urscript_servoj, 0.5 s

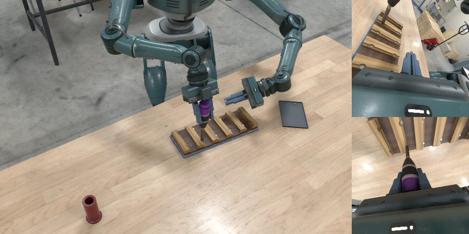R joints 79 19 -77 74 -117 76 -142, 622 -61 146, 40 11 -91, -27 96 0, 36. L joints 57 39 -73 75 -40 59 -61, 501 67 90, -7 -93 -35, -88 -10 46, 2. Torso joints 347. Base. Camera 1403 -338 949, -70 16 -70, 22 98 1
servoj([1.3809, 0.3300, -1.3512, 1.2862, -2.0474, 1.3344, -2.4721]) # right
rq_move(171) # right
servoj([0.9889, 0.6850, -1.2759, 1.3064, -0.7035, 1.0279, -1.0694]) # left
rq_move(250) # left
set_torso([0.347])
set_base([0.000, 0.000, 0.0000])

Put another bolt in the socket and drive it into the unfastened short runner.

servoj([1.3719, 0.3303, -1.3556, 1.2832, -2.0516, 1.3252, -2.4720]) # right
rq_move(255) # right
servoj([0.7733, 0.5497, -1.0602, 1.2927, -0.6440, 1.0307, -1.6848]) # left
rq_move(245) # left
